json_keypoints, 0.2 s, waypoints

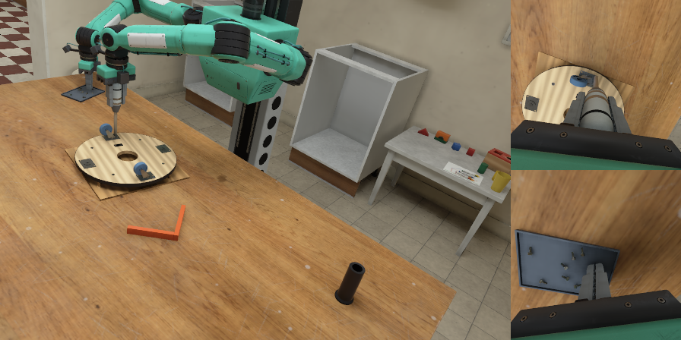R 414 -502 15, 0 1 -100, -74 -67 0, 2. L 574 -74 160, -1 -1 -100, -100 0 1, 35. Base. Camera 1305 999 752, -71 -47 -52, -63 75 19
{"right": {"points": [414.6, -502.7, 135.1, 422.2, -494.5, 15.1, 406.2, -509.0, 15.0]}, "left": {"points": [575.1, -73.3, 279.9, 547.0, -74.0, 160.0, 601.9, -74.1, 159.7]}, "base": [0.0, 0.0, 0.000]}

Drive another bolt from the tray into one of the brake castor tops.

{"right": {"points": [414.7, -502.6, 133.6, 421.8, -494.6, 13.6, 406.6, -508.4, 13.6]}, "left": {"points": [575.0, -73.3, 275.6, 565.0, -73.7, 155.6, 585.1, -73.8, 155.6]}, "base": [-0.1, -0.1, 0.000]}
